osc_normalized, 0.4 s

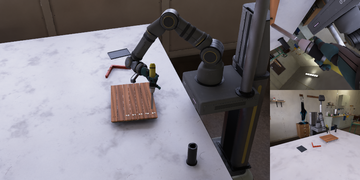R 376 53 957, 20 98 8, -97 20 -10, 0, tips 57 80 65, 17 26 62, 4 23 52. Base. Camera 614 1220 1802, -10 -80 -59, -98 17 -6

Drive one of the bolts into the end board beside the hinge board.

[0.003, -0.214, 0.028, -0.284, 0.002, 0.109, 1.00, 0.000, 0.000, 0.000, 0.000, 0.000, 0.000, 0.000, 0.000, 0.000, 0.000, 0.000, 0.000]
